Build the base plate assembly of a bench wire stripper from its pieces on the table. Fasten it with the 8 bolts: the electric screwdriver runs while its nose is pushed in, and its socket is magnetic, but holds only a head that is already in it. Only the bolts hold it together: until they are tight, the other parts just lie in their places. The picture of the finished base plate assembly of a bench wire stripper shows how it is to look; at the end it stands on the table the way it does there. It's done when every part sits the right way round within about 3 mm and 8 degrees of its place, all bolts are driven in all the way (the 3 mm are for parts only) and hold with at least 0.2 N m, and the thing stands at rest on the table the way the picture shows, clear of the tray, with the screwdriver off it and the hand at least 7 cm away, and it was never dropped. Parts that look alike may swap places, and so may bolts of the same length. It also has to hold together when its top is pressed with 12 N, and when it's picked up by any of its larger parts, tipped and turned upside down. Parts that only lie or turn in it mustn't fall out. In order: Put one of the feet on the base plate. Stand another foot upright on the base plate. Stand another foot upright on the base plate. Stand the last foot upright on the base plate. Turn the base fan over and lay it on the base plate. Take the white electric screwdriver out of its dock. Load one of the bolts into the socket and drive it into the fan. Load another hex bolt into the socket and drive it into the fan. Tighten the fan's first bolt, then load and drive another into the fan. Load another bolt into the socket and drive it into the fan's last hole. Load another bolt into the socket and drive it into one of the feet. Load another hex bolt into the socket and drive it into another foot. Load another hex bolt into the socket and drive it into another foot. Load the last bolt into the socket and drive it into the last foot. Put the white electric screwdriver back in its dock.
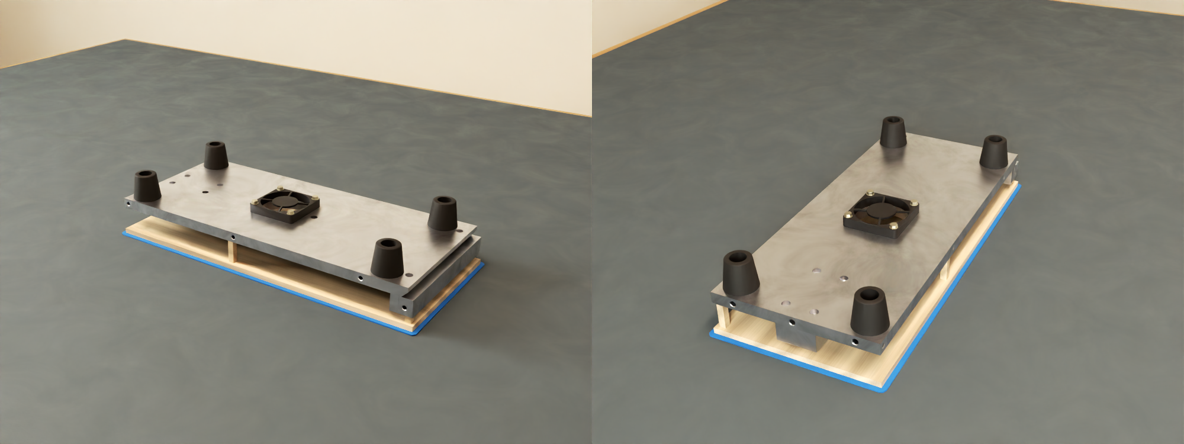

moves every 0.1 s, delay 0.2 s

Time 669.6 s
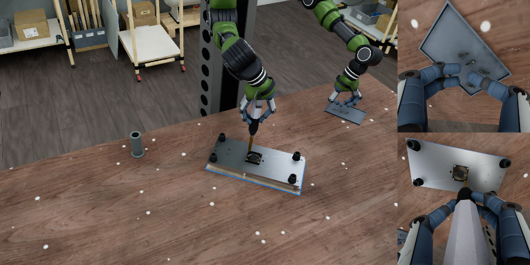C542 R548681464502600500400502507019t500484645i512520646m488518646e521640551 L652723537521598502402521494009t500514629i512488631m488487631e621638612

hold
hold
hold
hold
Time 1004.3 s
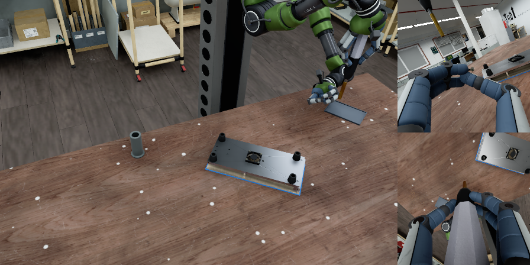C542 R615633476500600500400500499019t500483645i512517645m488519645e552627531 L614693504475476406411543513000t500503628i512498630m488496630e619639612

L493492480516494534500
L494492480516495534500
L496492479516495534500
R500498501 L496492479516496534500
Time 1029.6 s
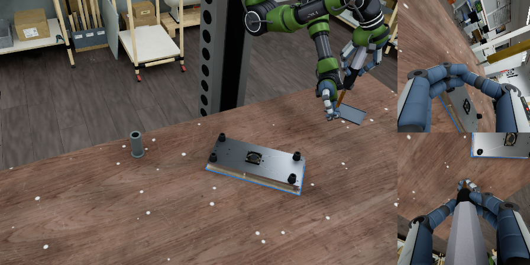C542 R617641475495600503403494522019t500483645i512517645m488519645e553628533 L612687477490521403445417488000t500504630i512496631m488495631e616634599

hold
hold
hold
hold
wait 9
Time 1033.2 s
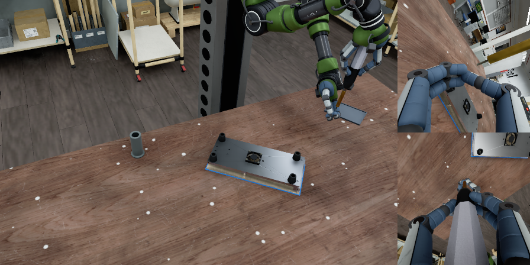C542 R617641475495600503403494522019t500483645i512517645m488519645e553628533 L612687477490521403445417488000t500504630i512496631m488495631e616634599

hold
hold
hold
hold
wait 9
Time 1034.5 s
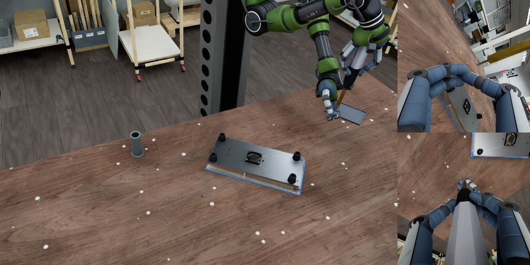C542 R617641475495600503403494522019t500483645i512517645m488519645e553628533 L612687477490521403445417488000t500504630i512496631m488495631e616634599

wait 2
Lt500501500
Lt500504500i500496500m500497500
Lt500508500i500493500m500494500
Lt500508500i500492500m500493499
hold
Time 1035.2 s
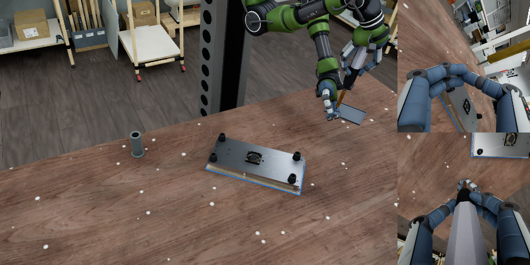C542 R617641475495600503403494522019t500483645i512517645m488519645e553628533 L612687477490521403445417488000t500507630i512494631m488494631e616634599

Lm500497500
hold
hold
R494499501500501500500 L500498505
R482500502500502500500 L500496512
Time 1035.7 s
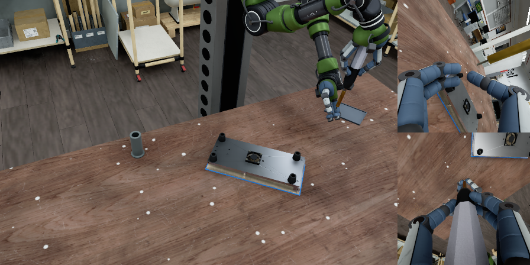C542 R617641475495600503403494522019t500483645i512517645m488519645e553628533 L612687477490521403445417488009t500513630i512488631m488488631e616634599

R467503503500504500500 L502496519502501500500
R452508505499505499500 L507498524505502498500
R442513507499507499500 L514502528511504495500
R437516507499507499500 L523506531519507492500
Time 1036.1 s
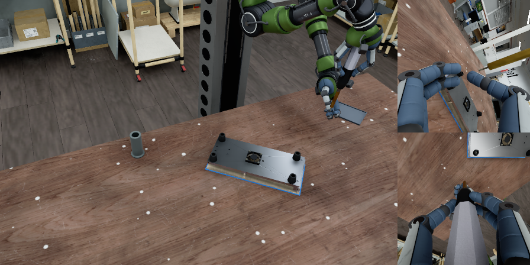C542 R608642475495600503403495525019t500483645i512517645m488519645e548631536 L613686481489523403445418486009t500513630i512488631m488488631e615638607

R435516506499508500500 L530510534526509489500
R435516505499507500500 L535512535530510488500
R434516506499508500500 L536514535532510487500
R434517507499507499500 L537515535532511487500
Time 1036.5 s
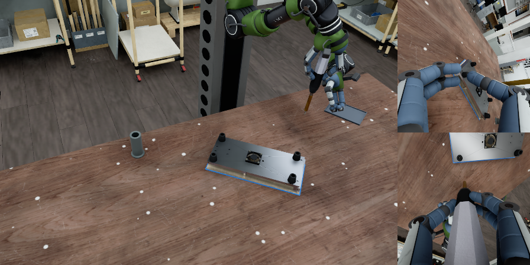C542 R587648477497600502406496534019t500483645i512517645m488519645e535638545 L621690492484548414434430473009t500513630i512488631m488488631e615641620

R433518507499508499500 L537516535533511487500
R433519506499507499500 L537516535533511487500
R433520505500508500500 L536516535533510487500
R433519505500508500500 L535517535533511487500
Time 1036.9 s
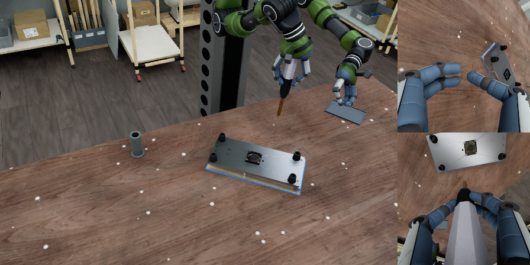C542 R565654478499600501409499542019t500483645i512517645m488519645e525641556 L633696504484578440421453460009t500514630i512488631m488488631e617641620

R434517506499508500500 L534517535533511487500
R434516507499507500500 L533517534533511487500
R437517507499507500500 L530516532531511487500
R440518506499507500500 L525513527526509489500
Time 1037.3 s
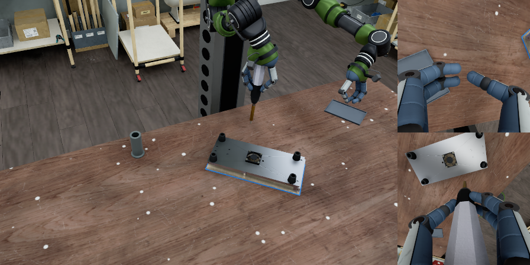C542 R542661479500600501413500550019t500483645i512517645m488519645e520643565 L645702516491596474412481458009t500514630i512488631m488488631e623638612

R451522505499506500500 L518509520519507492500
R468528504 L509505512511504496500
R484529503
R495523503
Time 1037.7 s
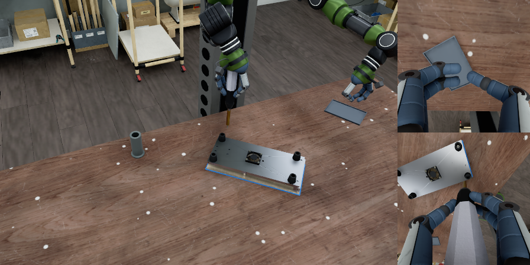C542 R525669480501600500417501556019t500483645i512517645m488519645e519643571 L652706524500600499407499462009t500514630i512488631m488488631e626636606

R499514502
R500507501
R500503500
R500502500
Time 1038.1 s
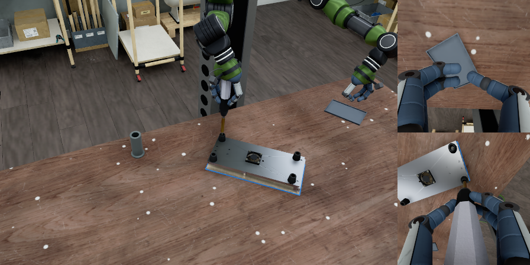C542 R524676480501600500417501556019t500483645i512517645m488519645e520643573 L653706525500600500407500463009t500514630i512488631m488488631e627635605

R500501501
R500500501
hold
hold
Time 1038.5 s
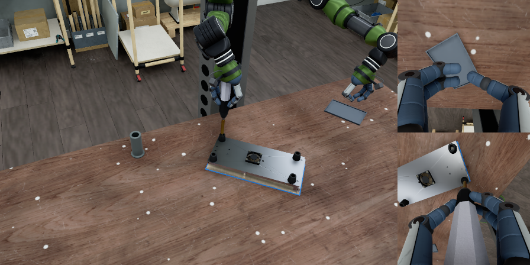C542 R524677480501600500417501556019t500483645i512517645m488519645e520643573 L652706525500600500407500463009t500514630i512488631m488488631e627635605

hold
hold
hold
hold
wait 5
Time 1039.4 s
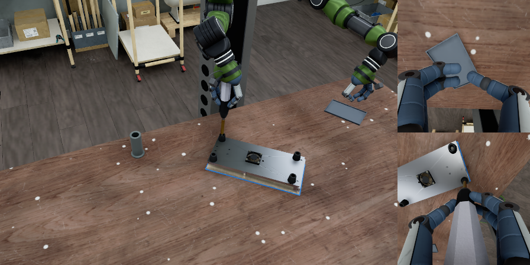C542 R524677480501600500417501556019t500483645i512517645m488519645e520643573 L652706525500600500407500463009t500514630i512488631m488488631e627635605

hold
hold
hold
hold
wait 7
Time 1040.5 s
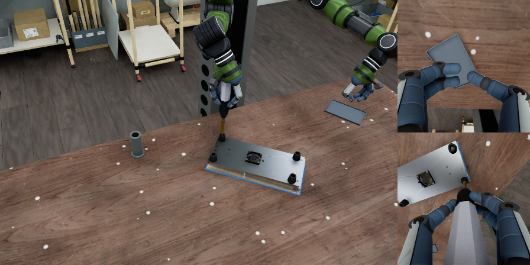C542 R524677480501600500417501556019t500483645i512517645m488519645e520643573 L652706525500600500407500463009t500514630i512488631m488488631e627635605

hold
hold
hold
hold
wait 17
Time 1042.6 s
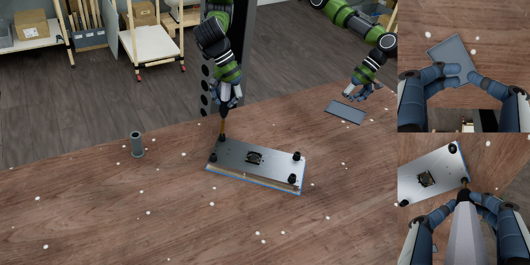C542 R524677480501600500417501556019t500483645i512517645m488519645e520643573 L652706525500600500407500463009t500514630i512488631m488488631e627635605

R500499501
R501500501
R501501501
R501501502
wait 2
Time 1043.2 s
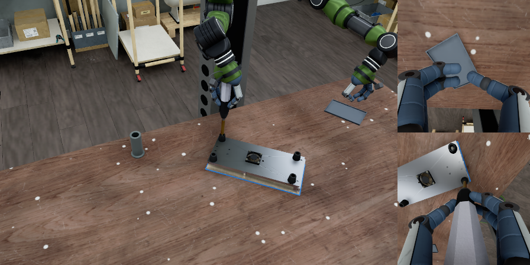C542 R524677480501600500417501556019t500483645i512517645m488519645e520643573 L652706525500600500407500463009t500514630i512488631m488488631e627635605

hold
R500498501i500476488
hold
hold
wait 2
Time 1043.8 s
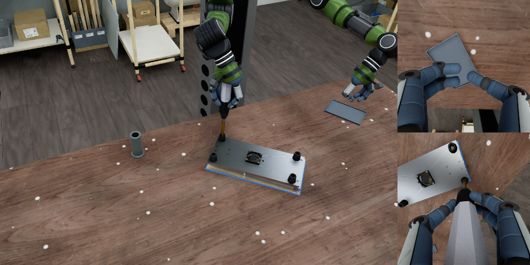C542 R524678480501600500417501556019t500483645i512517645m488519645e520643573 L652706525500600500407500463009t500514630i512488631m488488631e627635605

hold
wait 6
R500499502
R500501502
R500502502
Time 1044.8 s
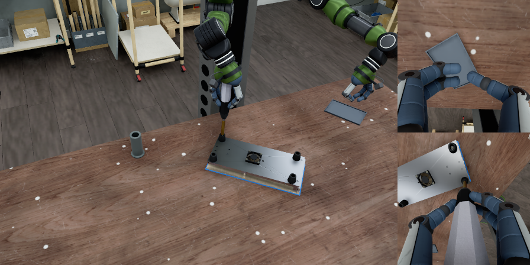C542 R524678480501600500417501556019t500483645i512517645m488519645e520643573 L652706525500600500407500463009t500514630i512488631m488488631e627635605

R500502502
R500502502
R500503503
R500503503
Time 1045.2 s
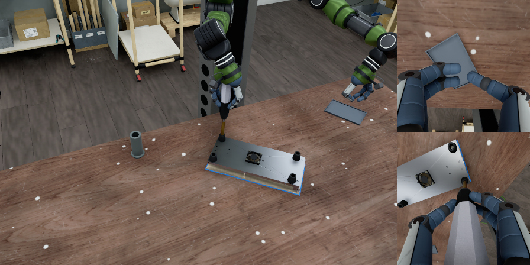C542 R524679480501600500417501556019t500483645i512517645m488519645e520643574 L652706525500600500407500463009t500514630i512488631m488488631e627635605

R500504502
R500503501
hold
hold
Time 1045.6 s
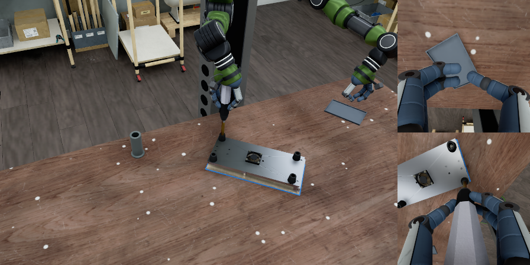C542 R524680480501600500417501556019t500483645i512517645m488519645e520643574 L652706525500600500407500463009t500514630i512488631m488488631e627635605

hold
hold
hold
hold
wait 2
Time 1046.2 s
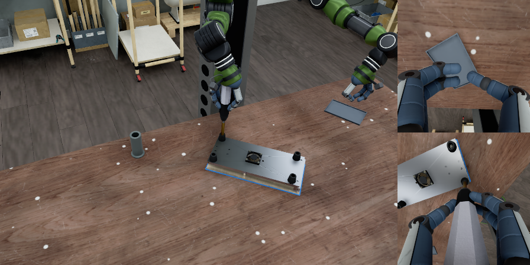C542 R524680480500600500417500556019t500483645i512517645m488519645e520643574 L653706525500600500407500463009t500514630i512488631m488488631e627635605

hold
R500502501
R500503501
hold
Ri500476489
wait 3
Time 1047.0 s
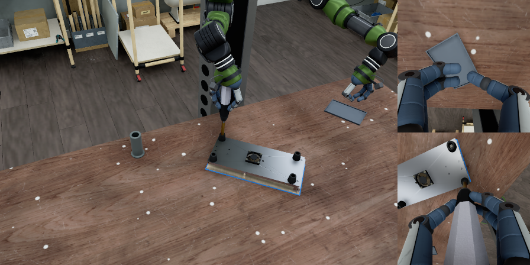C542 R524681480500600500417500556019t500483645i512517645m488519645e520643574 L653706525500600500407500463009t500514630i512488631m488488631e627635605

L500499500
R499502502
R500503502
R500504502
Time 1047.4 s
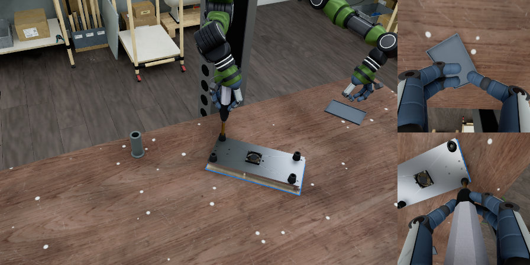C542 R524681480501600500417501556019t500483645i512517645m488519645e520643574 L653706525500600500407500463009t500514630i512488631m488488631e627635605

hold
hold
hold
R499504501
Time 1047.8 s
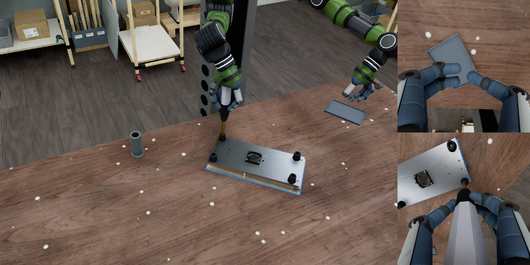C542 R524681480501600500417501556019t500483645i512517645m488519645e520643574 L653706525500600500407500463009t500514630i512488631m488488631e627635605

hold
hold
hold
hold
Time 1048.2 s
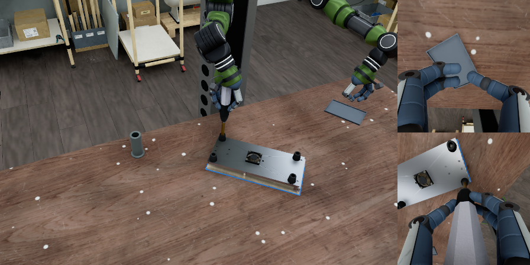C542 R524681480501600500417501556019t500483645i512517645m488519645e520643574 L653706525500600500407500463009t500514630i512488631m488488631e627635605

R500504502
hold
hold
hold
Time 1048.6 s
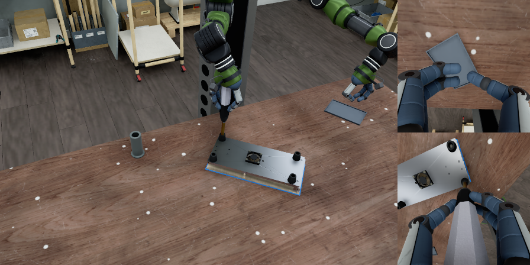C542 R524681480500600500417501556019t500483645i512517645m488519645e520643574 L653706525500600500407500463009t500514630i512488631m488488631e627635605

R499504501
hold
hold
hold
